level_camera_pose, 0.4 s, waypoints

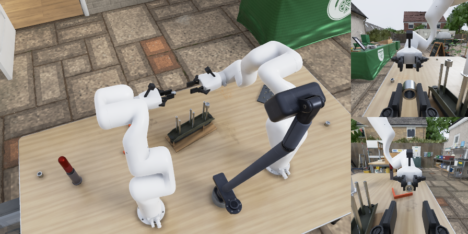R 66 1056 1002, -94 1 -34, -34 0 94, 42. L -61 1061 955, 94 0 34, 34 0 -94, 23. Camera 1256, -2 80 61, 100 2 0
R517764500406501466466500594042 L485765489594500534534500406023

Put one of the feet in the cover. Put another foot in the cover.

R516764500406500465465500594042 L495764492594500535535500406000
